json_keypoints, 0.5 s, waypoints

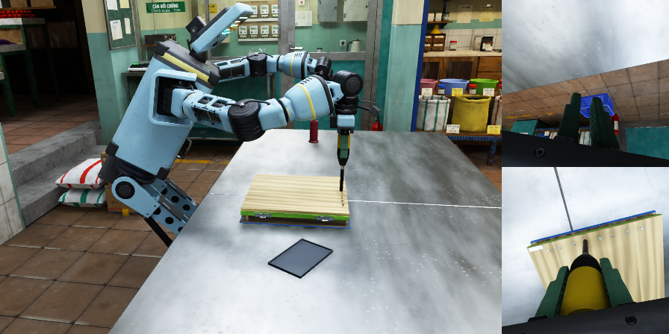R 582 -489 175, 0 0 -100, -26 -97 0, 37. L 775 293 174, 40 34 -85, -64 77 0, 13. Base. Camera 214 -1663 563, 7 94 -34, 100 -8 -3
{"right": {"points": [582.7, -489.5, 294.7, 589.8, -461.5, 174.8, 574.9, -516.7, 174.7]}, "left": {"points": [726.4, 252.9, 276.3, 764.2, 306.0, 174.2, 785.2, 280.5, 174.0]}, "base": [0.0, 0.0, 0.000]}

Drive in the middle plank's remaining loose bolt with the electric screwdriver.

{"right": {"points": [577.2, -514.2, 312.7, 579.0, -504.9, 192.7, 573.7, -524.5, 192.8]}, "left": {"points": [725.9, 253.0, 277.0, 763.8, 306.0, 174.9, 784.9, 280.6, 174.8]}, "base": [0.0, 0.1, 0.000]}
